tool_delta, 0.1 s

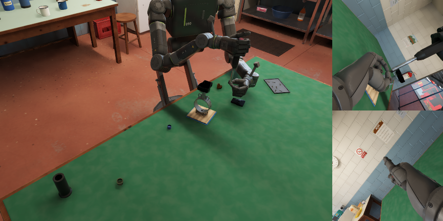R 381 458 1026, 100 -7 4, 3 -11 -99, 0, tips 65 95 80, 22 49 77, 5 46 75, -12 44 74, -29 50 76. L 313 685 1016, -95 -22 -21, -22 -1 98, 0, tips 18 -39 106, 19 -54 108, 6 -44 68, -10 -41 61, -21 -40 55. Base. Camera 835, 0 64 77, 100 0 0

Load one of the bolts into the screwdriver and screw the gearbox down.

R501500500500499500501t499500500i500500498m500500497r500501499l500501500 L500500500500500500502t500505500i499494500m500500502r500500502l500500502 B500500500
